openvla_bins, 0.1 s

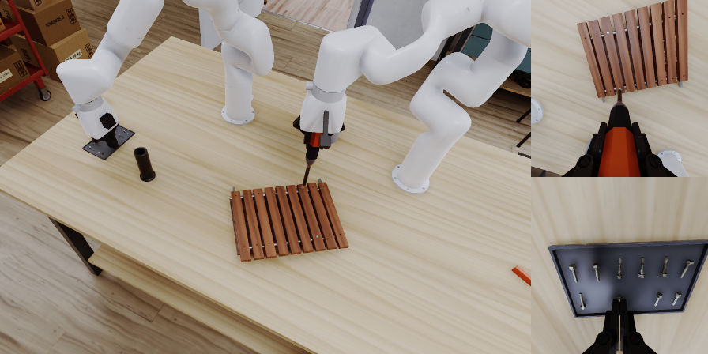R -511 -119 1146, 8 66 74, 49 -68 55, 2. L 132 -100 906, -7 62 78, -100 -6 -3, 30. Camera 887, 8 -62 -78

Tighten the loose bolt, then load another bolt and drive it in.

128 128 128 128 128 128 0 128 129 130 128 128 128 0
